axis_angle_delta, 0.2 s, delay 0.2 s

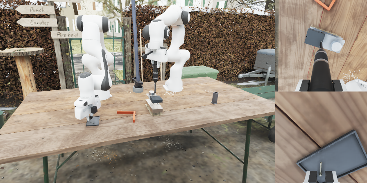R 489 -471 41, 0 1 -100, -74 67 1, 12. L 445 -15 340, 0 0 -100, -97 -25 0, 33. Camera 1521 -467 575, -90 27 -34, 29 96 0

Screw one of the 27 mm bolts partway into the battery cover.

right position: 0.0 0.0 0.0
left position: 0.1 0.0 0.0; rotation: 0.28 -0.83 -0.48 0.1; gripper: 0.0
